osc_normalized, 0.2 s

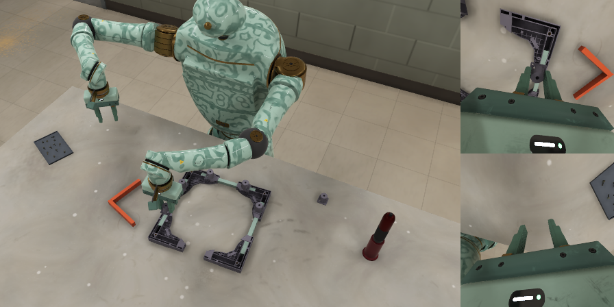R 428 -332 122, 0 0 -100, 57 -82 0, 44. L 647 51 86, -2 -1 -100, 9 -100 1, 26. Base. Camera 1201 548 1134, -60 -30 -74, -44 90 0

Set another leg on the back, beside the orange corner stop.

[0.000, 0.000, 0.000, 0.000, 0.000, 0.000, 0.20, 0.012, -0.065, -0.091, 0.021, -0.015, 0.005, 0.71, 0.000, 0.000, 0.000]
